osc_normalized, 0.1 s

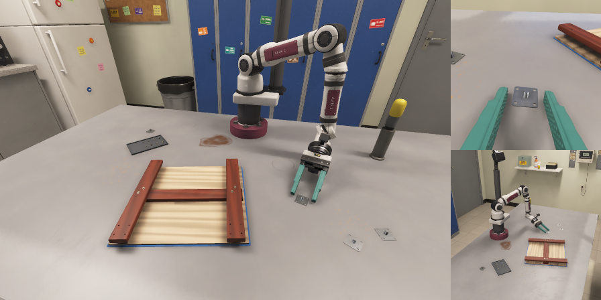R 383 237 13, 88 -24 -41, -26 -97 0, 46. Camera 867 158 434, -81 -26 -52, -29 96 -2

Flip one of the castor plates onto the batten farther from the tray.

[-0.006, 0.002, 0.016, -0.003, 0.014, -0.007, -0.33]
